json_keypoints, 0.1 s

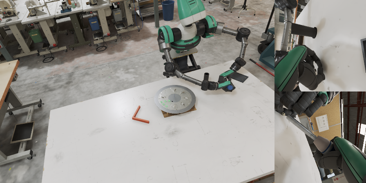R 710 83 52, 61 53 -59, -18 81 55, 0, tips 35 64 103, 20 37 69, 6 36 69, -9 31 64, -22 30 62. L 569 100 1, 47 -24 -85, 45 89 0, 0, tips 17 -39 106, 19 -51 108, 7 -45 63, -10 -43 56, -22 -42 51. Base. Camera 1561 -770 1064, -75 12 -66, 26 96 -13
{"right": {"points": [636.7, 18.5, 122.6, 711.4, 74.5, 46.5, 707.8, 90.8, 57.6], "thumb": [35.2, 64.0, 102.5], "index": [20.0, 37.3, 68.9], "middle": [5.7, 36.1, 68.6], "ring": [-9.1, 31.5, 64.0], "little": [-21.7, 30.2, 62.0]}, "left": {"points": [513.0, 128.7, 102.7, 573.6, 108.7, 0.6, 564.6, 90.9, 0.7], "thumb": [17.4, -38.6, 105.9], "index": [19.2, -50.8, 107.9], "middle": [6.6, -44.9, 62.8], "ring": [-10.1, -42.5, 56.0], "little": [-21.7, -41.5, 51.1]}, "base": [0.0, 0.0, 0.000]}

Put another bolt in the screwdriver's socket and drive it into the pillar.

{"right": {"points": [636.8, 18.7, 123.9, 711.2, 74.4, 47.4, 707.7, 90.7, 58.4], "thumb": [34.2, 65.9, 101.7], "index": [20.6, 43.4, 55.9], "middle": [6.2, 43.1, 56.6], "ring": [-9.7, 41.5, 55.1], "little": [-21.5, 39.1, 49.8]}, "left": {"points": [512.5, 128.4, 101.4, 573.1, 108.5, -0.7, 564.1, 90.7, -0.7], "thumb": [18.3, -43.8, 103.5], "index": [21.2, -44.8, 102.9], "middle": [6.5, -44.1, 63.5], "ring": [-10.6, -42.1, 56.5], "little": [-21.2, -41.4, 51.3]}}
